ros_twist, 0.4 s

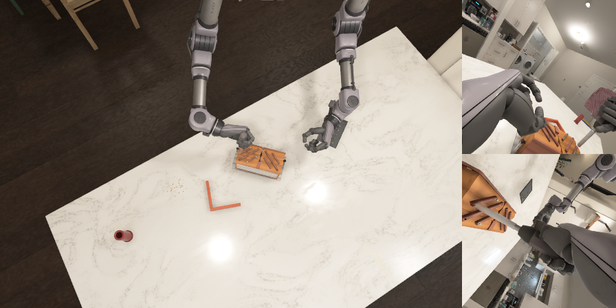R 487 -146 257, 84 48 -25, -51 86 -7, 0, tips 63 97 78, 20 33 77, 5 29 63, -10 28 60, -27 40 71. L 435 69 198, 25 -94 -22, -96 -22 -17, 1, tips 15 -35 108, 22 -58 110, 5 -44 74, -11 -40 66, -27 -37 59. Base. Camera 820 -215 1358, -29 0 -96, 2 100 0

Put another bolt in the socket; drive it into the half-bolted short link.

right_twist: {linear: {x: 0.001, y: 0.000, z: -0.003}, angular: {x: 0.00, y: 0.00, z: 0.00}}
right_gripper: {position: 0.000}
right_thumb: {thumb_x: 0.000, thumb_y: 0.000, thumb_z: 0.000}
right_index: {index_x: 0.000, index_y: 0.000, index_z: 0.000}
right_middle: {middle_x: 0.000, middle_y: 0.000, middle_z: 0.000}
right_ring: {ring_x: 0.000, ring_y: 0.000, ring_z: 0.000}
right_little: {little_x: 0.000, little_y: 0.000, little_z: 0.000}
left_twist: {linear: {x: 0.000, y: 0.000, z: 0.000}, angular: {x: 0.00, y: 0.00, z: 0.00}}
left_gripper: {position: 0.002}
left_thumb: {thumb_x: 0.000, thumb_y: 0.000, thumb_z: 0.000}
left_index: {index_x: 0.000, index_y: 0.000, index_z: 0.000}
left_middle: {middle_x: 0.000, middle_y: 0.000, middle_z: 0.000}
left_ring: {ring_x: 0.000, ring_y: 0.000, ring_z: 0.000}
left_little: {little_x: 0.000, little_y: 0.000, little_z: 0.000}
cmd_vel: {linear: {x: 0.000, y: 0.000}, angular: {z: 0.000}}
